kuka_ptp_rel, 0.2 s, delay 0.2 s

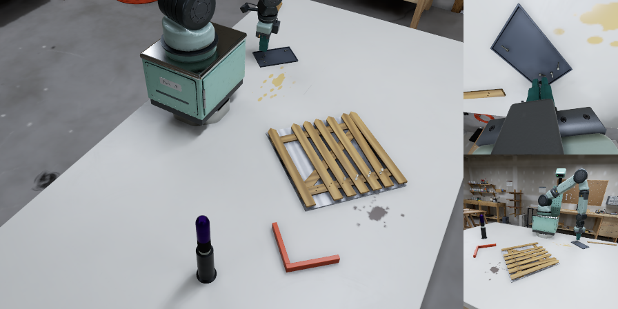R joints -75 50 6 124 30 3 35, 41 359 47, -9 9 -99, 23 -97 -11, 6. Camera 681 -920 958, -36 59 -72, 85 52 0

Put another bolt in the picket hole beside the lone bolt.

PTP_REL {A1 5.30, A2 -1.35, A3 -1.20, A4 0.98, A5 -2.83, A6 1.51, A7 -3.14}
GRIP(6.8)
